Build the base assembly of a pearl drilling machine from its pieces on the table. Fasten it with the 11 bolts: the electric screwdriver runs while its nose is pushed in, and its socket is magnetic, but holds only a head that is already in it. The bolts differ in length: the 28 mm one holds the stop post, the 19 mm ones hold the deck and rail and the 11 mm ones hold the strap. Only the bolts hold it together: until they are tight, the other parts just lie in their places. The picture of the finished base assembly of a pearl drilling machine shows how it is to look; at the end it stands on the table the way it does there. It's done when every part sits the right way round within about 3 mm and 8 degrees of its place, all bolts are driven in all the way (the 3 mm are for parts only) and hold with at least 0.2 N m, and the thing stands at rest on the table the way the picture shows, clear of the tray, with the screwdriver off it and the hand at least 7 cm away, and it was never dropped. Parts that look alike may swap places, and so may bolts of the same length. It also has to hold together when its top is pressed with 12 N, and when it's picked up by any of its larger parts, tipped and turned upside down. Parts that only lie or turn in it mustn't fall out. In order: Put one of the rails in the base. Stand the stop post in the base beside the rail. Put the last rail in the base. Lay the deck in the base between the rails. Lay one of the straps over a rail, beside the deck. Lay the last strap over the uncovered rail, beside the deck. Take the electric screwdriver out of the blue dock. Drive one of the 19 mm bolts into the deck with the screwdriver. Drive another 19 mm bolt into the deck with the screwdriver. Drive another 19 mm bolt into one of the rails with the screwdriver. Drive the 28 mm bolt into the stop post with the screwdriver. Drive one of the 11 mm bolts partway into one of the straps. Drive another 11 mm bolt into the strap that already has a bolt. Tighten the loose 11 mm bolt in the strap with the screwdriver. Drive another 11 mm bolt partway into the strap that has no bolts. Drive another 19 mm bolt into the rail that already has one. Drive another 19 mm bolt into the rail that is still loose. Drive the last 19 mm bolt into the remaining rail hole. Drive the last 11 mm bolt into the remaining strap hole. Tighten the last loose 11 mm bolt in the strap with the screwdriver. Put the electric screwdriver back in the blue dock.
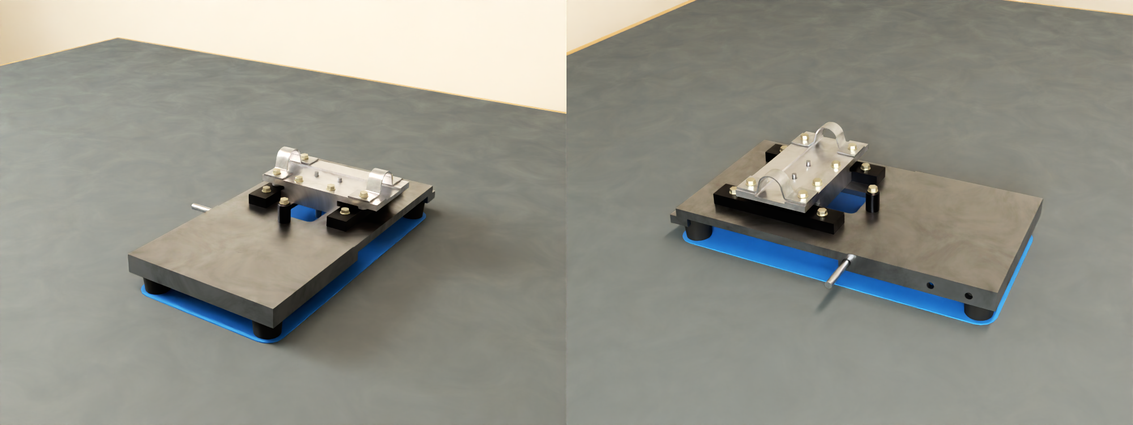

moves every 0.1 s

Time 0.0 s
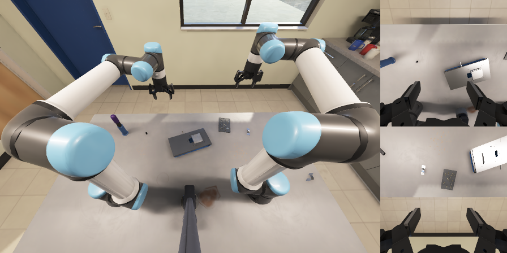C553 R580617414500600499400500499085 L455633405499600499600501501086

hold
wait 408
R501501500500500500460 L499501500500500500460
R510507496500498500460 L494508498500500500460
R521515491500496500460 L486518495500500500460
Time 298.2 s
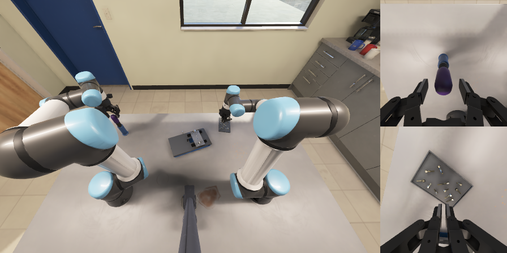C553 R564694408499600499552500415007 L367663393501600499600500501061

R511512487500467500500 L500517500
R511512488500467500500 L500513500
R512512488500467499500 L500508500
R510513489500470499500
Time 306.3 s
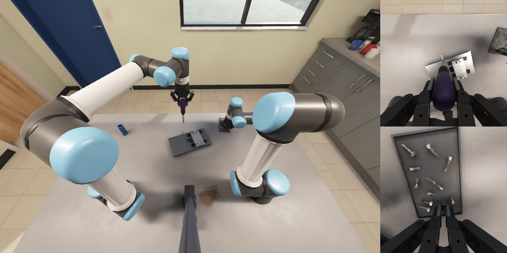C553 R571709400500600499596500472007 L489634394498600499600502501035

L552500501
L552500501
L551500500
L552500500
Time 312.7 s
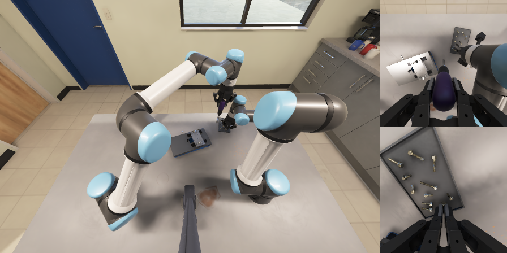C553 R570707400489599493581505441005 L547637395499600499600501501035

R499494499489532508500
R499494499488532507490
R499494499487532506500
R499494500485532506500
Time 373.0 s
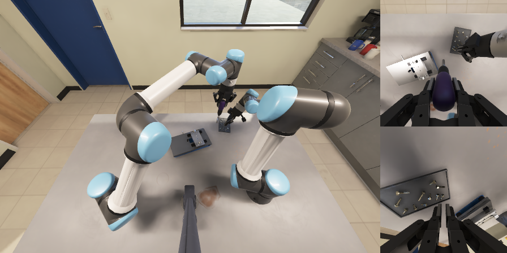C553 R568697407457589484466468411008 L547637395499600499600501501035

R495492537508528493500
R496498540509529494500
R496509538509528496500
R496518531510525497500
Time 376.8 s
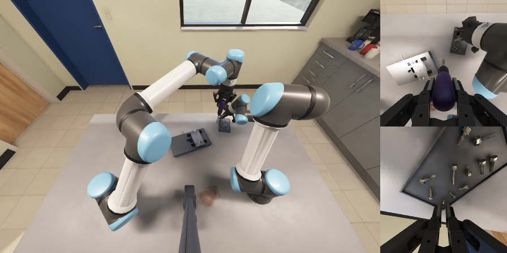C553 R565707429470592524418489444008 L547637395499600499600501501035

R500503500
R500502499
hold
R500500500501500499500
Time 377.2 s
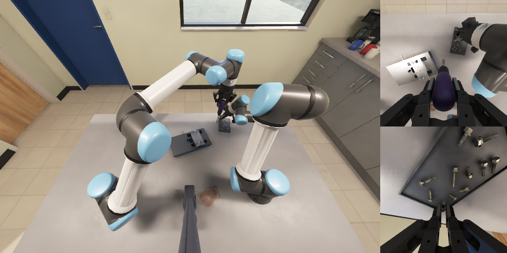C553 R565708429470592524418488444008 L547637395499600499600501501035

R500500501502501498500
R500501501502502496500
R500501500503503494500
R500500500503503495500
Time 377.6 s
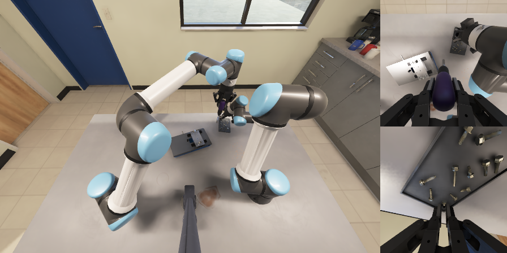C553 R565708429476593528416495445008 L547637395499600499600501501035

R501500501502502497500
R501501501502501498500
R500501500501500499500
R500501500
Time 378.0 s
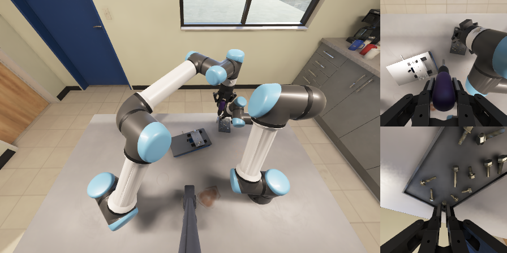C553 R566708429480593531415499447008 L547637395499600499600501501035

R500502500
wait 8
R500501500
hold
R500500500
hold
hold
hold
R500500500500500500492
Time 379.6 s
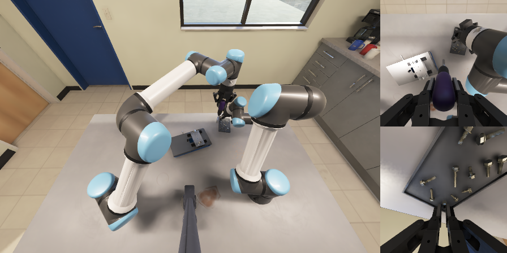C553 R566708429480593531415499447008 L547637395499600499600501501035

hold
hold
hold
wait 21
R499498500498502502500
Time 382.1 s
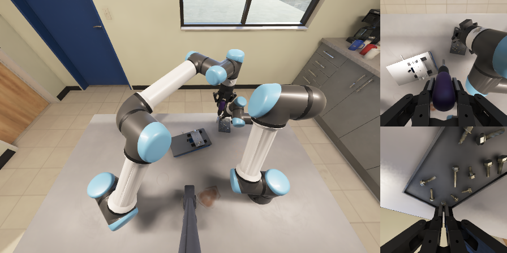C553 R566708429480593531415499447003 L547637395499600499600501501035

R499494499494507507500
R499489499489513512500
R499486498484517515500
R500485495480520517500
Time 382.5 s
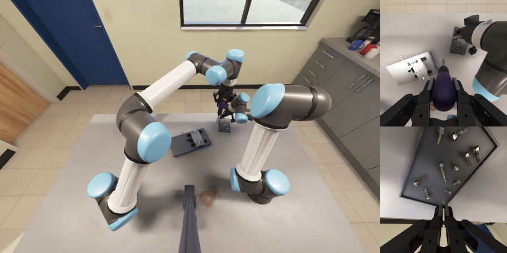C553 R565704429470593521409479465003 L547637395499600499600501501035

R499487490478520517500
R499490486477520516500
R499491484475519514500
R499492483474518512500
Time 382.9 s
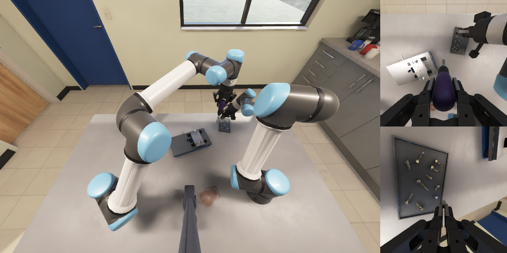C553 R565699423453588502412453505003 L547637395499600499600501501035

R498492483473518511500
R498493482472518510500
R499492482471516508500
R499491483471515507500
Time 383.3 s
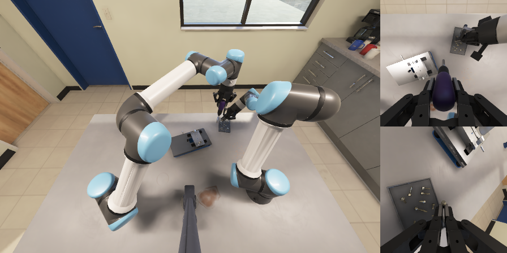C553 R564696415439577483426452548003 L547637395499600499600501501035

R498492482469515506500
R498493482468513504500
R496492481468512503500
R490492478470510502500
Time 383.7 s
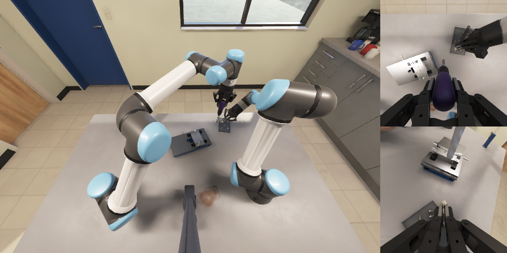C553 R563692407429561465442478579003 L547637395499600499600501501035

R479493475475507501500
R472494475483504500500
R475496480492502500500
R481498487
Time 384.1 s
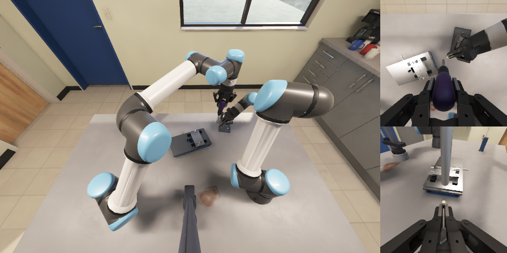C553 R553689397426550456449500586003 L547637395499600499600501501035

R491500495
hold
hold
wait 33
R500499499
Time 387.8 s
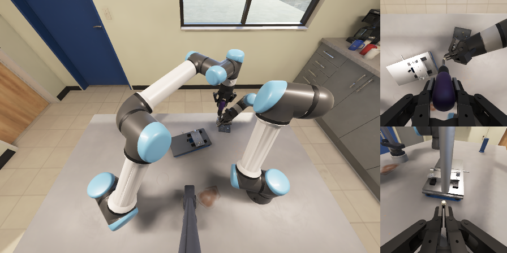C553 R550689396426550456449500586003 L547637395499600499600501501035

R499497500
R499495500 L500500500
R499494500
R498494500 L500500500
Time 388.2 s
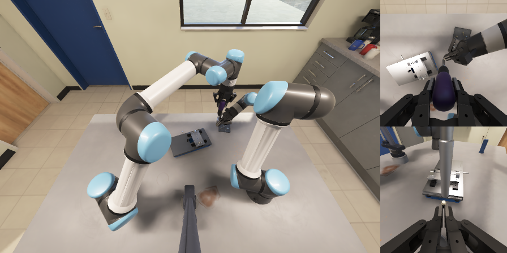C553 R550687396426550456449500586003 L547637395499600499600501501035

R498494500 L500500500
R499494501 L500501500
R500496501
R500497500 L500500500
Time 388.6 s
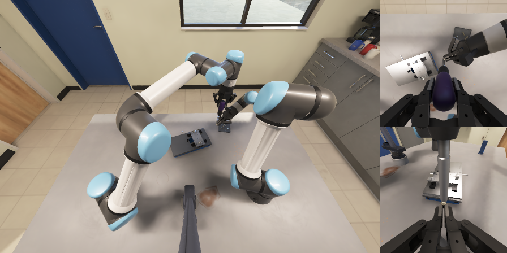C553 R549685396426550456449500586003 L547638395499600499600501501035

R500498500 L500500500
R501498500
R500498500 L500500500
R500498500
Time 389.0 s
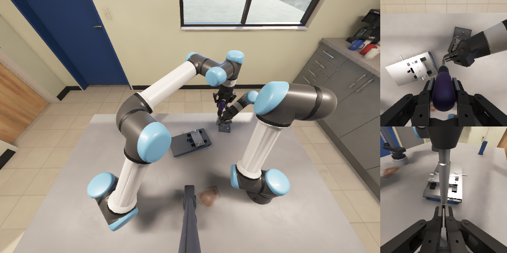C553 R549684396426550456449500586003 L547638395499600499600501501035

R500498500
R500497500 L500499500500501500500
L500500500500512500500
L500501500500525500500
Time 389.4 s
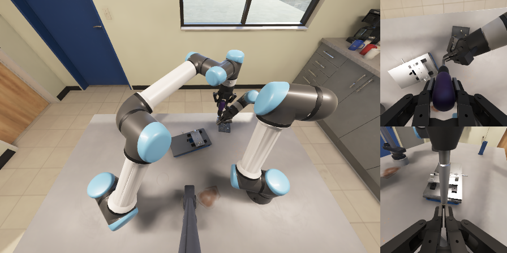C553 R549683396426550456449500586003 L547637395499600499599501488035

R500499500 L500501499500531500500
L500501499500532500500
L500501499500531500500
L500501500500530500500
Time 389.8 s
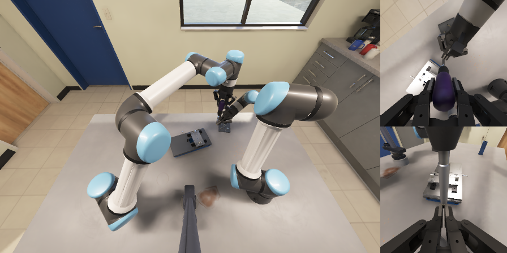C553 R549683396426550456449500586003 L547637394500600500582500443035

L500501500500519501500
L500501500500505501500
L499501500500488500500
L499501500500473500500
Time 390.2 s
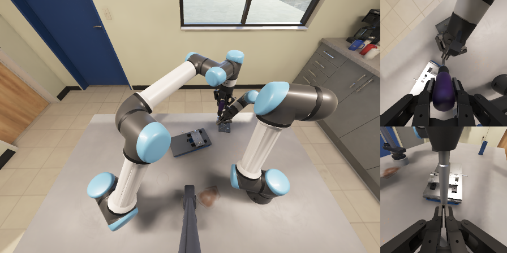C553 R549683396426550456449500586003 L547637394500600500584500445035

L500501500500467501500
L500501500500466501500
L500500501500466500500
L500500501500467500500
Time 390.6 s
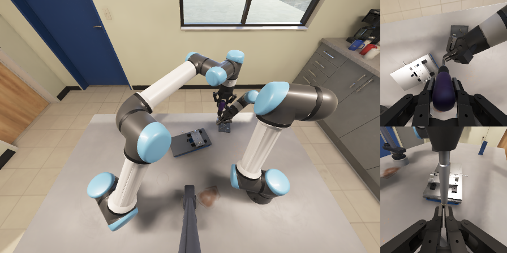C553 R549683396426550456449500586003 L547637395499600500600501494035

L500501500500479500500
R500498500
L500501500500505500500
L500501500500512500500
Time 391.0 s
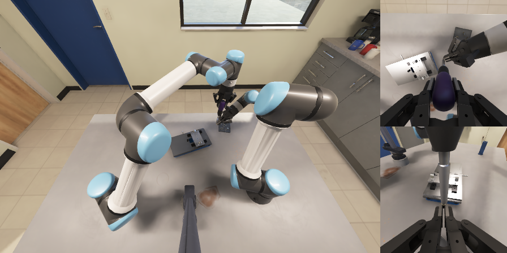C553 R549683396426550456449500586003 L547637395499600500600501500035

R500498500 L500501500500512500500
L500501500500509500500
L500501500500505500500
hold
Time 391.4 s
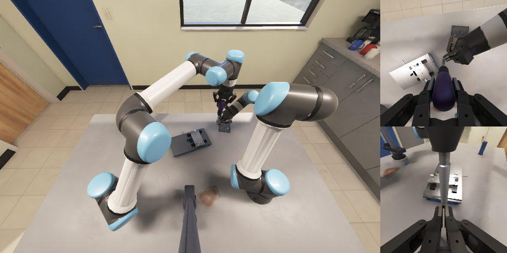C553 R549683396426550456449500586003 L547637395499600500599501490035

hold
R501500500
R501501500
hold
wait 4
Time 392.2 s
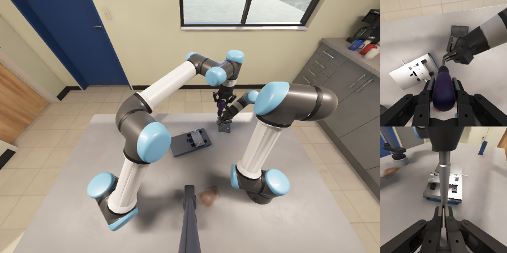C553 R549683396426550456449500586003 L547638395499600500599501489035

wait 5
R500501500 L500500500500499500500
R499505500 L500499501500496500500
R499509499 L500497501500493500500
R499511498 L500496501500492500500
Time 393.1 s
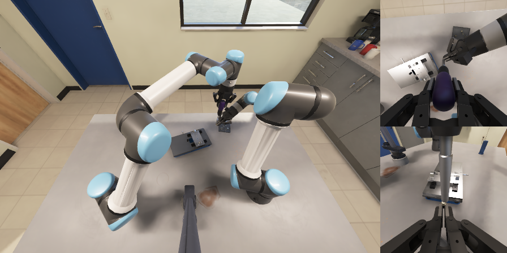C553 R549686396425550456449500586003 L547637395499600500600501497035

R499509499500500500500 L500497501500493499500
R499505499
hold
R500501500
hold
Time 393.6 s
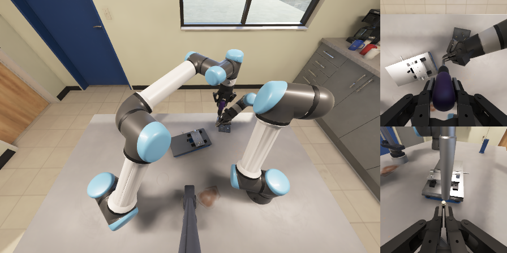C553 R549688395426550455449500586003 L547637395500600499600500501035

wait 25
R500499500
R501497501
R502495502 L500500500
R502495502
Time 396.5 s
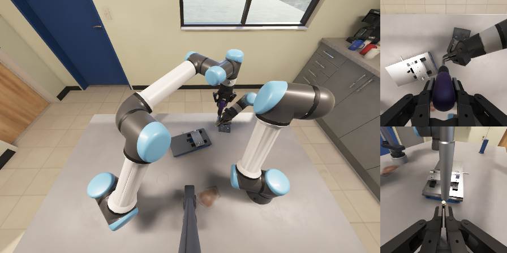C553 R549687396426550456449500586003 L547637395500600499600500501035

R501495502 L500500500
R501495502 L500500500
R501496501 L500500500
R500497500 L500500500
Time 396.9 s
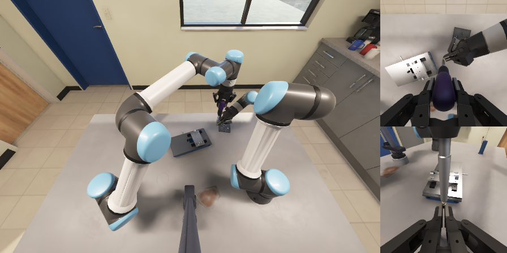C553 R550685396426550456449500586003 L547638395500600499600500501035

R500498500 L500500500
R500498500 L500500500
R500498500 L500500500
R500498500 L500500500
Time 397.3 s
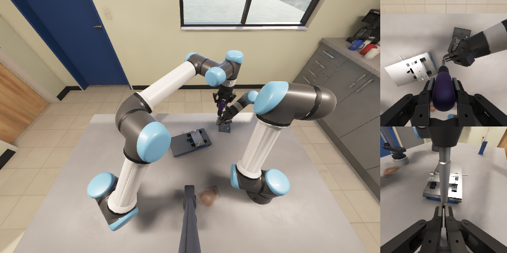C553 R550684396426550456449500586003 L547638395500600499600500501035

R500498500
R500498500
R500497500 L500500500500504500500
L500500500500516500500
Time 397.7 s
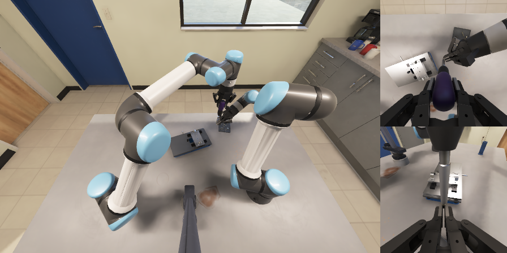C553 R550684396426550456449500586003 L547638395500600499600500499035

L501501500500527500500
L501501500500532501500
L500501500500531501500
L500501499500531500500
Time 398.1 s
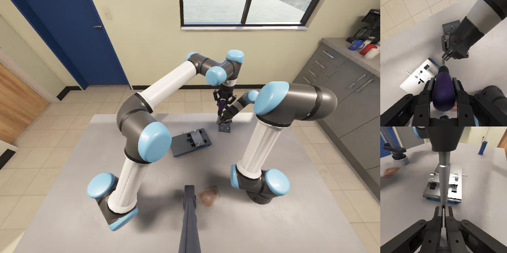C553 R550683396426550456449500586003 L547638395500600499590500456035

L500501499500528500500
L500501499500515501500
L500501500500500501500
L499501501499483500500
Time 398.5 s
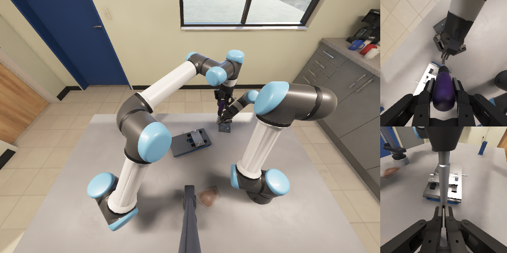C553 R550683396426550456449500586003 L547638395499600499577500436035

L499501501499471500500
L499501500500466500500
L500501499500466500500
L500501500500465500500
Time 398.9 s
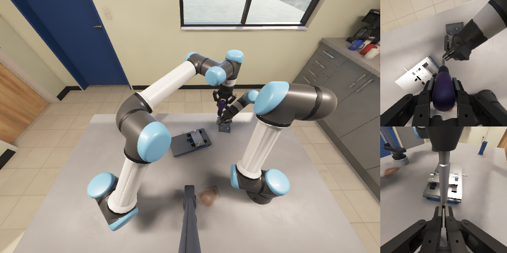C553 R550683396426550456449500586003 L547638395500600499598500478035

R500498500 L500501500500469500500
L499501500500483500500
L500501500500497500500
R500498500 L500502501500507501500
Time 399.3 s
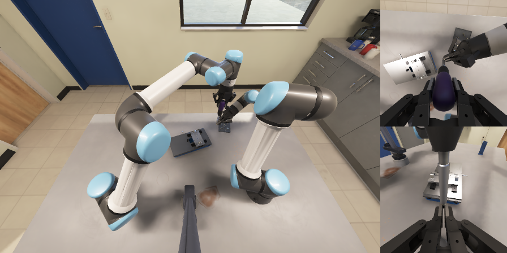C553 R550683396426550456449500586003 L547638395500600499600500506035

L500502500500513501500
R500498500 L500501500500512500500
R501497500 L500501500500507500500
hold
